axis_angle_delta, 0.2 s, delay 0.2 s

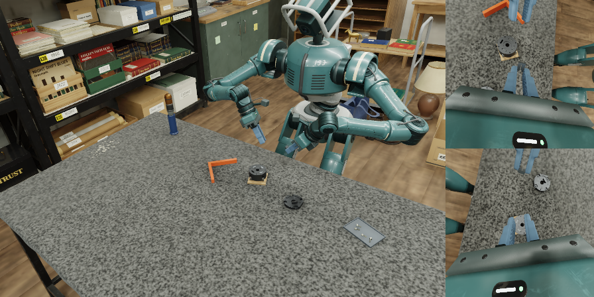R 435 -17 942, 0 52 -86, 88 41 25, 20. L 417 103 930, -1 -66 -75, -100 4 -2, 13. Base. Camera 1412 636 1671, -63 -56 -54, -63 78 -7

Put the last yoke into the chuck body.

right position: -0.5 0.9 0.6; rotation: 0.21 -0.56 0.81 31.8
left position: 0.6 -4.7 -1.5; rotation: -0.82 0.37 0.43 4.6; gripper: 0.0
